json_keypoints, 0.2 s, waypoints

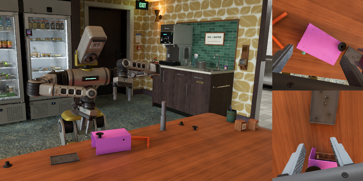R 420 -161 919, 3 -21 -98, -99 -15 1, 51. L 404 82 1068, 27 -15 -95, 12 -97 19, 97. Base. Camera 1692 -629 1411, -83 52 -20, 53 85 2
{"right": {"points": [417.0, -136.2, 1036.4, 455.2, -155.6, 918.8, 385.2, -166.5, 919.2]}, "left": {"points": [371.9, 100.2, 1181.8, 411.0, 25.2, 1078.6, 397.2, 138.9, 1056.6]}, "base": [0.0, 0.0, 0.000]}

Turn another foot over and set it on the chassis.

{"right": {"points": [409.5, -181.1, 1026.7, 445.2, -205.6, 909.3, 374.9, -208.5, 909.7]}, "left": {"points": [380.5, 99.1, 1177.9, 418.6, 18.0, 1080.3, 401.0, 124.9, 1049.5]}}
